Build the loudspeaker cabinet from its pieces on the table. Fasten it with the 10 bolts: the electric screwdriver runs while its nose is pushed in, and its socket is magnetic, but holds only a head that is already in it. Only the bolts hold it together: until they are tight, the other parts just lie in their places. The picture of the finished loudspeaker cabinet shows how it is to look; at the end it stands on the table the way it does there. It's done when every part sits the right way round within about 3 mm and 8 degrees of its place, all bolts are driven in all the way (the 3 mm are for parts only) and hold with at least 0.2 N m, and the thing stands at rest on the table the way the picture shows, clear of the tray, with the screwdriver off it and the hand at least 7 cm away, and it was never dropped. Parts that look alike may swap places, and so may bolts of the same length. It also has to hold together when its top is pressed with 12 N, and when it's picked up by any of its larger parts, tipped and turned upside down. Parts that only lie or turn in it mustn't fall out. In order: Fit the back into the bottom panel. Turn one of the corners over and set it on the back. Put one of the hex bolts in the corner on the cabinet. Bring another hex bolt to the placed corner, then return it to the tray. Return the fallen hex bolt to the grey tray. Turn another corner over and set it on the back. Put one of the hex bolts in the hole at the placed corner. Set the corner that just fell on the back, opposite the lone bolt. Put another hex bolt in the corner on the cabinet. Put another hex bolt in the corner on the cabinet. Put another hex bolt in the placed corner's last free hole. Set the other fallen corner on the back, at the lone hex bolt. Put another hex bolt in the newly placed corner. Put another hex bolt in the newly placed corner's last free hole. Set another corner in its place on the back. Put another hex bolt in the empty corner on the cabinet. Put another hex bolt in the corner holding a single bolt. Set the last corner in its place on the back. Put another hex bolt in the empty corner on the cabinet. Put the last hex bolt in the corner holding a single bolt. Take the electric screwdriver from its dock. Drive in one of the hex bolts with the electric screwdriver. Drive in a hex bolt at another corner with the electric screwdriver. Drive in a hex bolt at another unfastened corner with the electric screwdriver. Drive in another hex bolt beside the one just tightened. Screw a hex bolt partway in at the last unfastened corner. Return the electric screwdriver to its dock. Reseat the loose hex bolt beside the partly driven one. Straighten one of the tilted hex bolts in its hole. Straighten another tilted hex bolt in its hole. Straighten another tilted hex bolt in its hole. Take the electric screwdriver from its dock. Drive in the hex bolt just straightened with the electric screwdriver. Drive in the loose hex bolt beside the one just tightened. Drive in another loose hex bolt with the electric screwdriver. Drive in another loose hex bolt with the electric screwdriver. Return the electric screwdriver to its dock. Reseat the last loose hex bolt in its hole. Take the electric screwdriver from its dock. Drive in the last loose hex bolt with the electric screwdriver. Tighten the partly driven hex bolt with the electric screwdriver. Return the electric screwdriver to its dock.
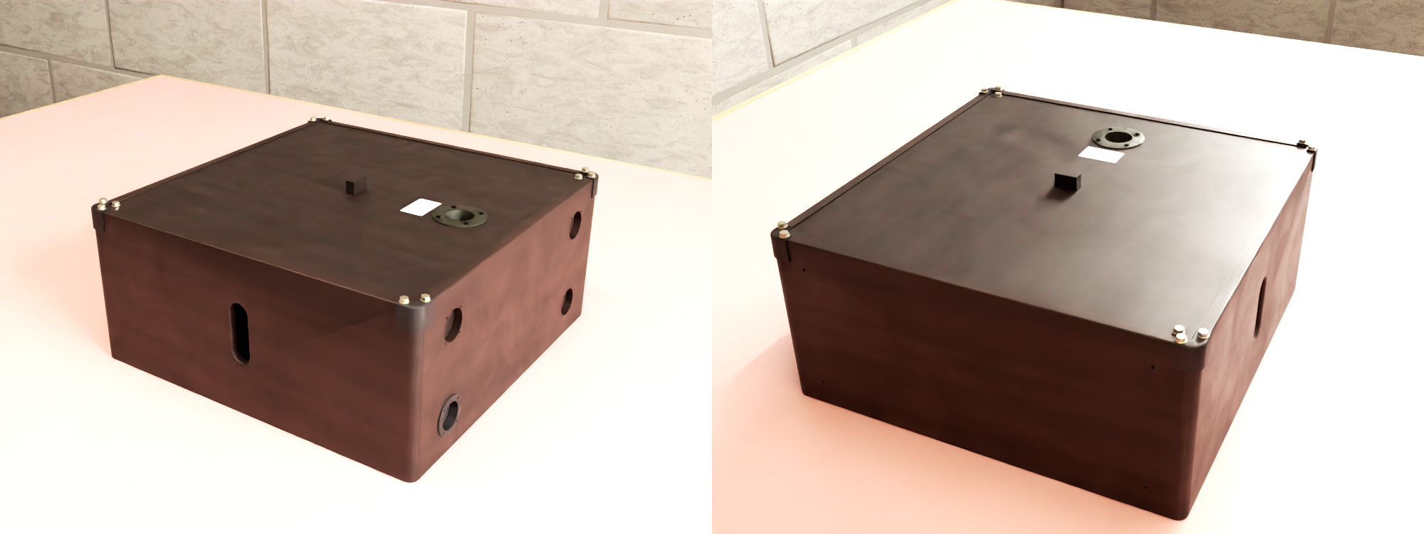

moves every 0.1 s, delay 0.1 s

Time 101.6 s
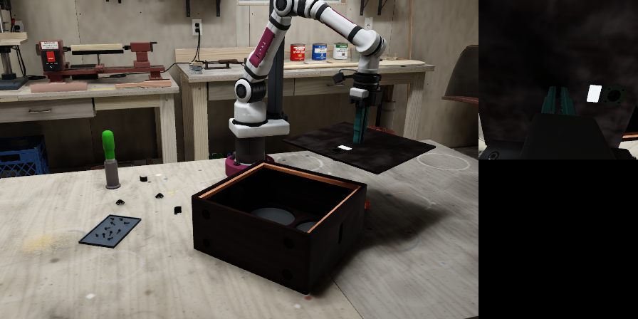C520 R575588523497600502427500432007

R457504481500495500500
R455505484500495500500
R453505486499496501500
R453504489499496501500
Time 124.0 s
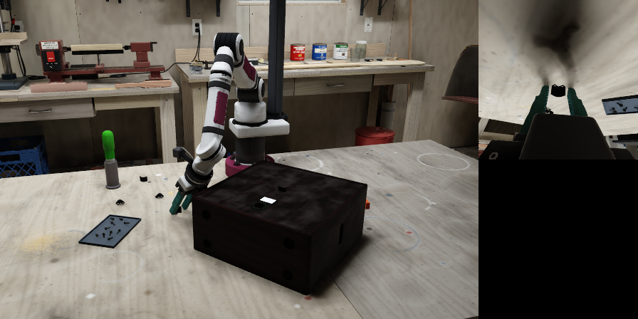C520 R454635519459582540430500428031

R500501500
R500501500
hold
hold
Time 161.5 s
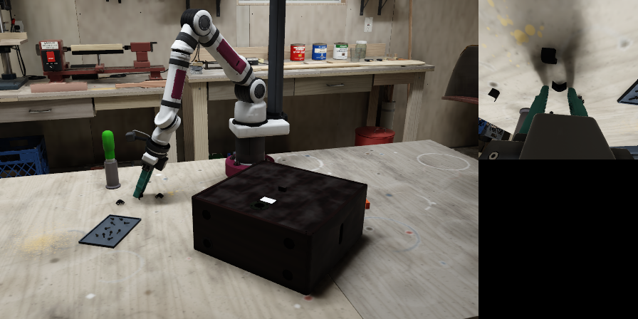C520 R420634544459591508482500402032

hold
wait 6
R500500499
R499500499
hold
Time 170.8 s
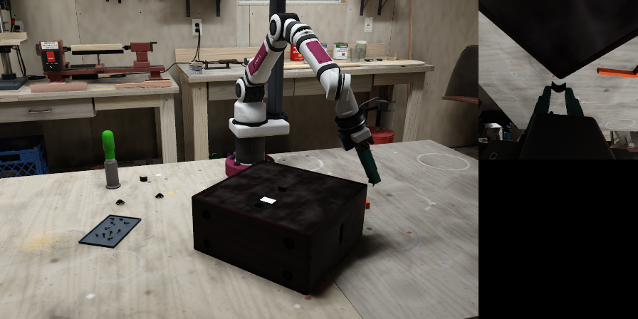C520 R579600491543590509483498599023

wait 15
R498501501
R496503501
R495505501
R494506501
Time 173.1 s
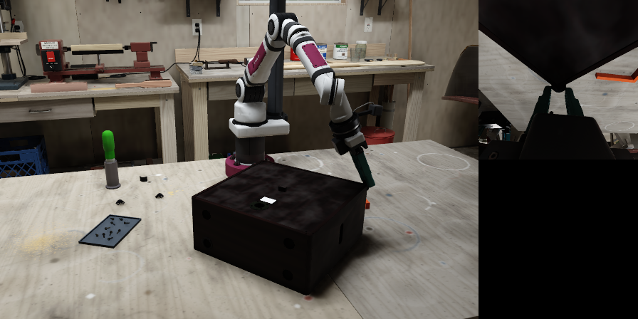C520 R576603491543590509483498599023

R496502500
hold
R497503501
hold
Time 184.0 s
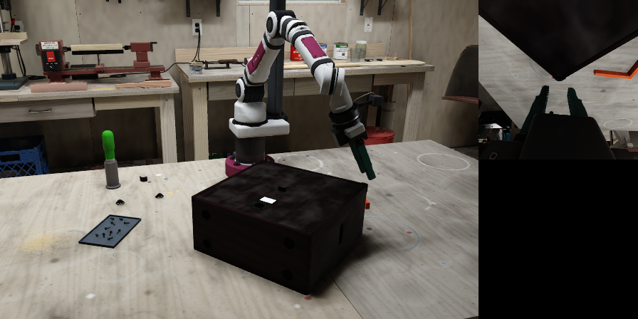C520 R575596490543590509483498599031

R476486484494495501500
R466491480492493502495
R457495477491491503500
R452496475490490504493
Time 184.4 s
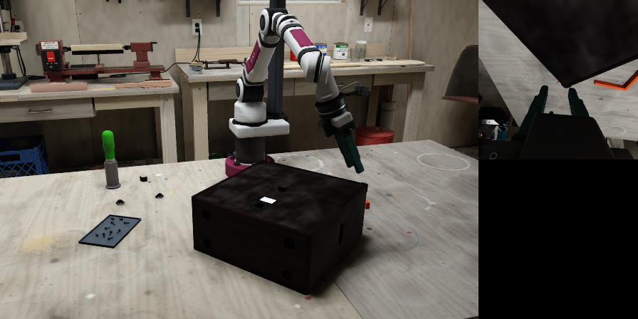C520 R563590483541591504474507596034

R449497479490490504500
R448497482490490505500
R447498483491490506500
R446499484492490506497
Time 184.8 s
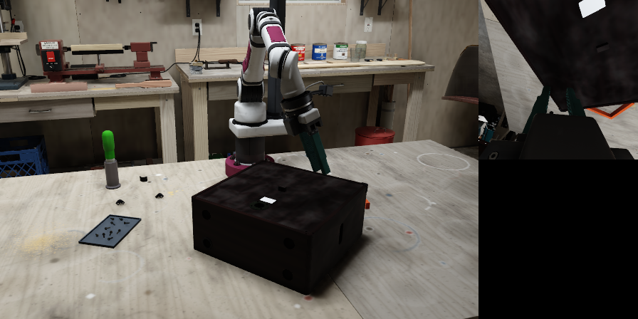C520 R541588474536593496460519589027

R445500485493490506500
R446500487493490507500
R447501491493490507500
R447502494494490507500
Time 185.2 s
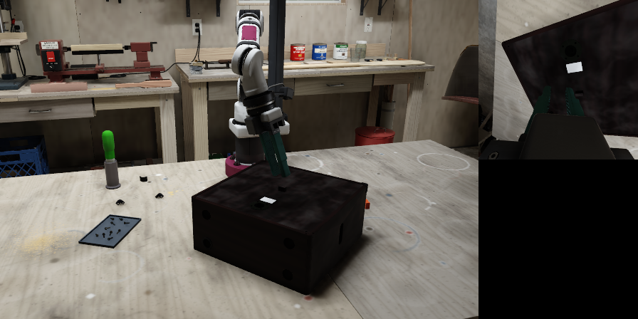C520 R517588468529595491445524580024

R446503495495489507500
R445504497496489508500
R445505501496490508500
R445507504496490508500
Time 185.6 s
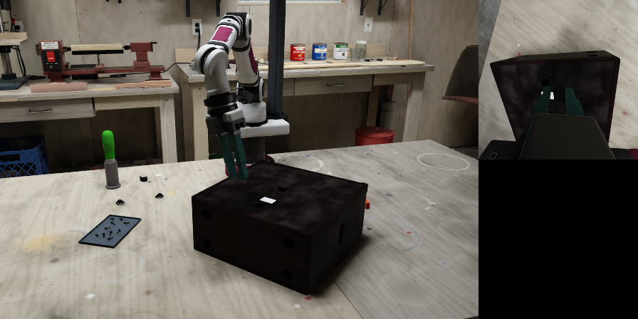C520 R494589466521597488431524568024

R446510507498489507500
R446512510499489507500
R446513511499490507500
R447514511499490507500
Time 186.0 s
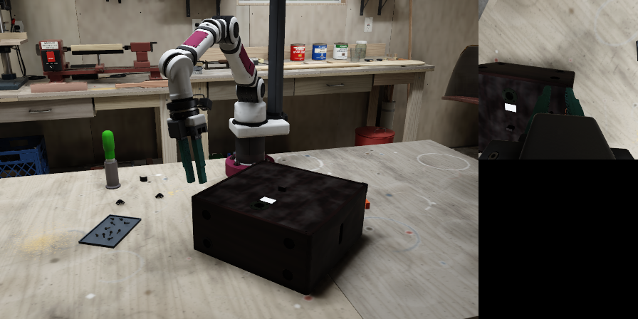C520 R471593470514598487419519555024

R450518514499489507500
R452522517500490507500
R453524519501490506500
R454526520501490506500
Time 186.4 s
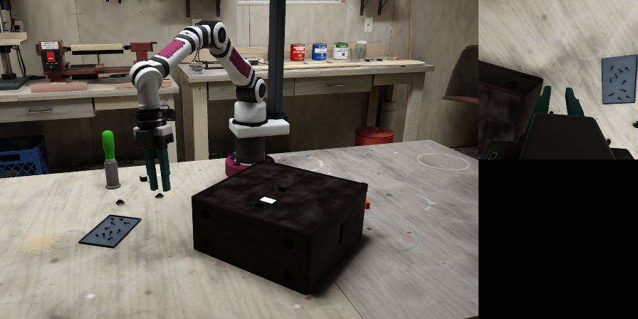C520 R449602476508599488410512542024

R458529520501491506500
R462533521502492505500
R467538522502492505500
R470540521502493504500
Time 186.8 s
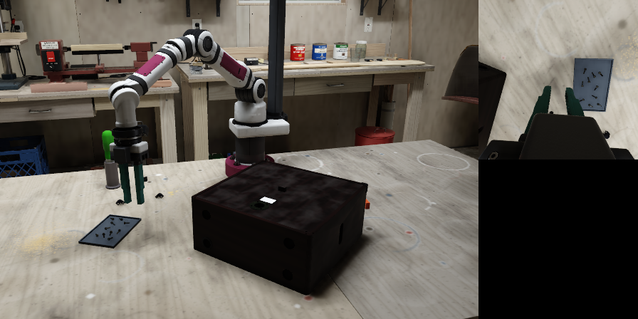C520 R432615485503600491405505529024

R475539517502494503500
R480535513501495503500
R486527509501497503500
R492517505501498502500
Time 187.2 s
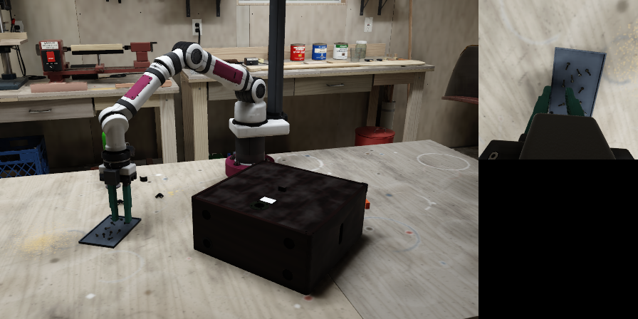C520 R422630492500600493402501521024

R496508502500499501500
hold
hold
hold
hold
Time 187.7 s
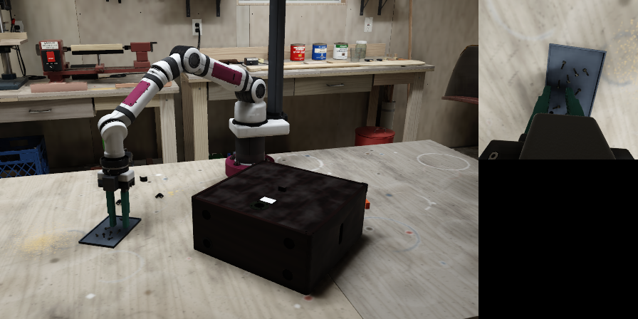C520 R420633493499600493402500520024

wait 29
R500500500500500500487
R500501500500501500500
R500502500500503500500
R500503500500505500500
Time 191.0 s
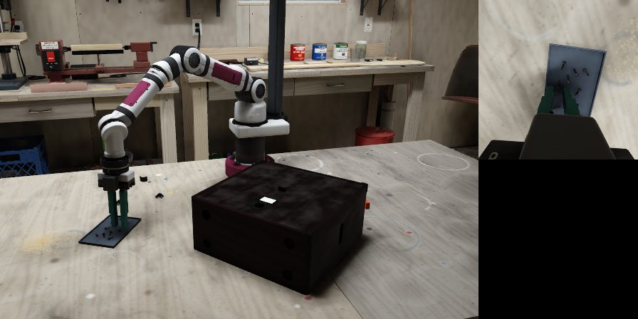C520 R420634493499600493402500520011

R501505500500506500500
R501505501500505500500
R500505501
R500505500
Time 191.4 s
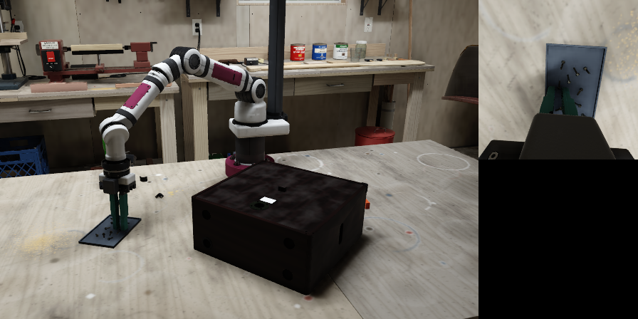C520 R421635493498600494404500528011

R500504500
R500503500
R500500500
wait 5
R500500500500500500489
hold
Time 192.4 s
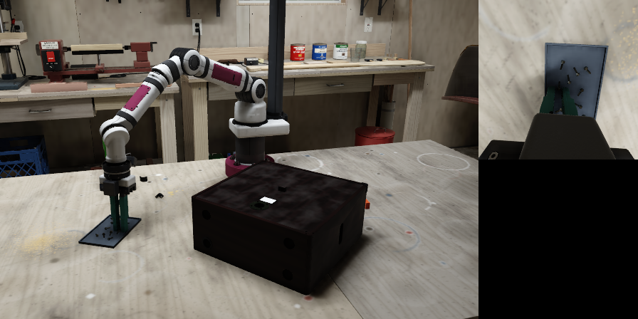C520 R420637493498600494404500528011

hold
hold
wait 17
R499499500
R499496500
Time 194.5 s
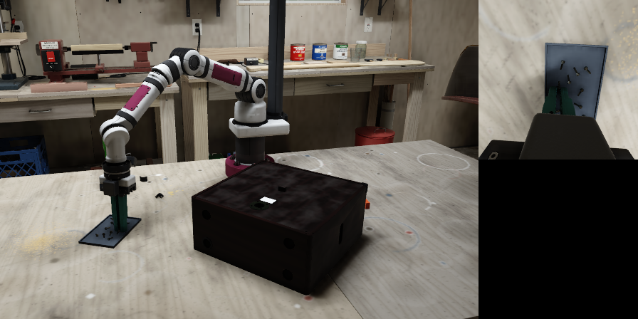C520 R420637493498600494404500528006

R500492500
R500487500
R501482499
R504476497500498501500
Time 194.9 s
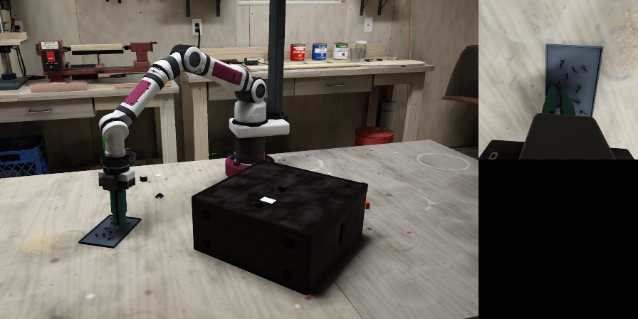C520 R420632493498600494404500528006

R509469493500494502500
R516464488499489504500
R523462484499484506500
R529462482499480508500
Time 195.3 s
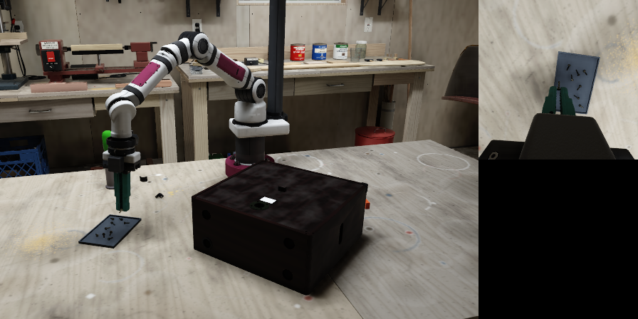C520 R425618489494599492401495516006

R533464480499477509500
R536467476498475510500
R540471475498473511500
R545474477498472512500
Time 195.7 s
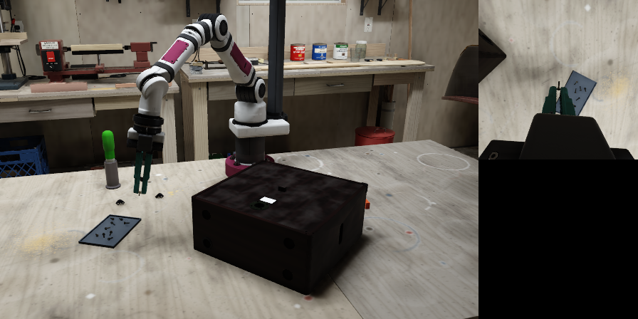C520 R440603480482597485404480482006

R549478480498471512500
R550483483499470513500
R550486485499470514500
R550488487498470514500
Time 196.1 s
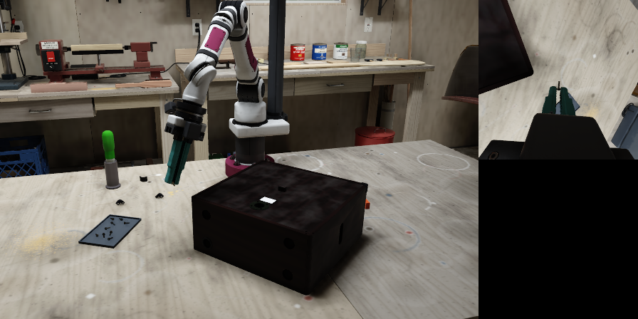C520 R461594471472592473427461444006

R550490488498470515500
R550493489498470516500
R551495490498470516500
R552496492498471516500
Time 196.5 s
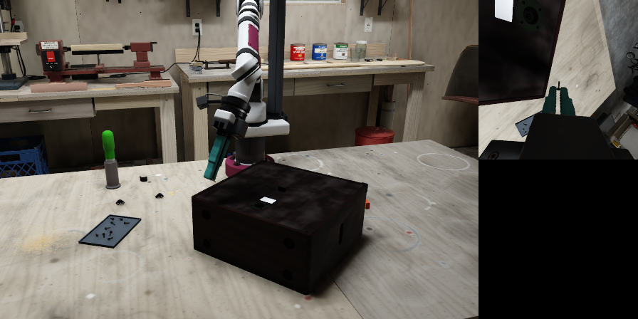C520 R483590467467583456469446421006

R553497496497472517500
R555501500497472518500
R556503503497472519500
R556503506496473519500
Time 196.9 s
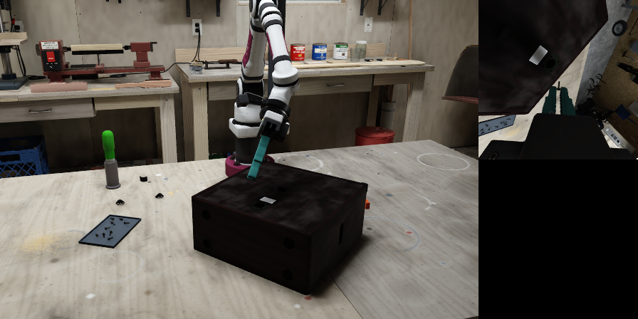C520 R506589466467572439519442421006

R555503507495473519500
R554504507495474520500
R554505509494475521500
R555506512493476521500
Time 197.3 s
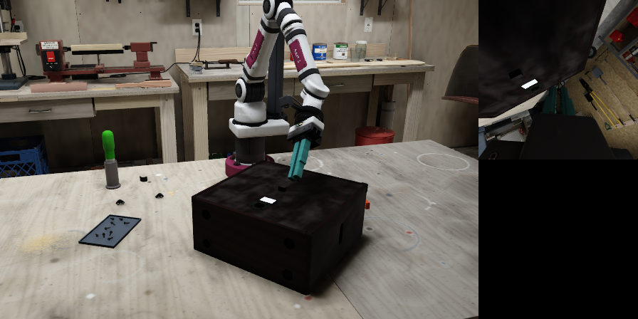C520 R530590469475558423564450441006

R555505516492476521500
R553505519491477521500
R551505523491478521500
R550505526490480521500
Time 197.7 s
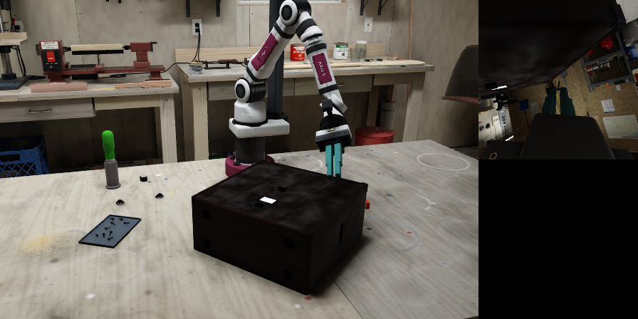C520 R553592477488541410592471474006

R544506525490482519500
R535507521491485516500
R524507514493490511500
R513506507496495506500
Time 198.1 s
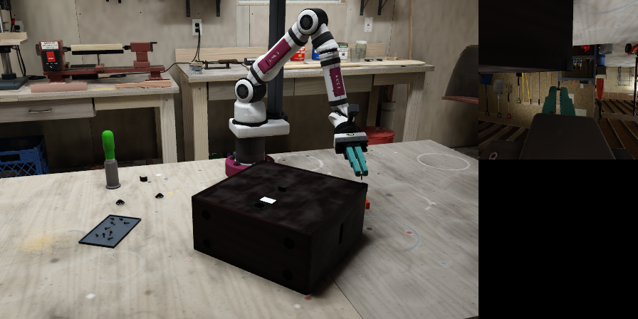C520 R571595487502527404600495501006

R505504503
R501502501500499501500
hold
hold
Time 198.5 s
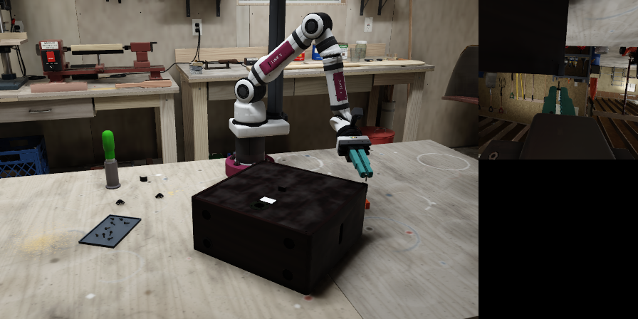C520 R573596488504525403600499504006

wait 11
R501501499
R501503498
R500504498
R500504499
